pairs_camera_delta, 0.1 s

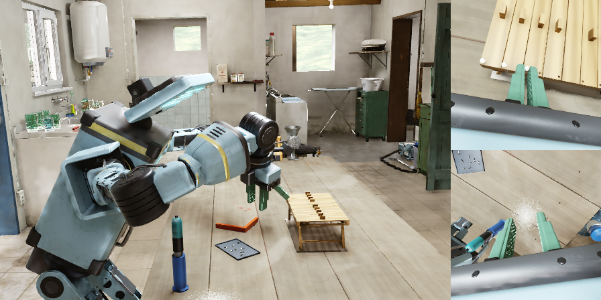R 81 132 1098, 2 86 52, 65 38 -65, 32. L 239 182 1705, 71 69 14, -1 20 -98, 6. Base. Camera 1416, -3 -98 -20

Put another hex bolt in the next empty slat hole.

R: position x=+0 y=+0 z=+0 | L: position x=+0 y=+1 z=+0 rotation rx=+0.1 ry=-0.1 rz=+0.0 grip=-6 | base forward=+0 left=+0 turn_left=+0.0
